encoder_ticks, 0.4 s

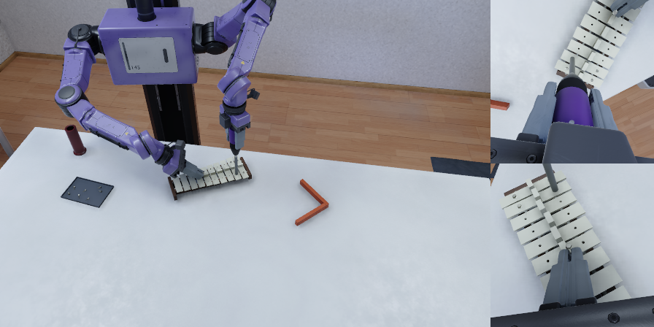R joints 76 4 94 63 93 55 -59, 549 191 48, 1 75 -66, 100 0 0, 2. L joints 149 35 20 91 -17 -84 -13, 536 319 186, 1 -1 -100, -82 -57 0, 37. Torso joints 630. Base. Camera 1466 341 1040, -70 1 -72, 2 100 -1
2910,2088,3117,2760,3107,2669,1378,2,3744,2443,2280,3078,1849,1095,1899,37,630,0,0,2048

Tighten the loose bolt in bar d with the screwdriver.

2909,2085,3114,2756,3106,2670,1377,0,3750,2438,2281,3070,1864,1076,1901,27,629,0,0,2048
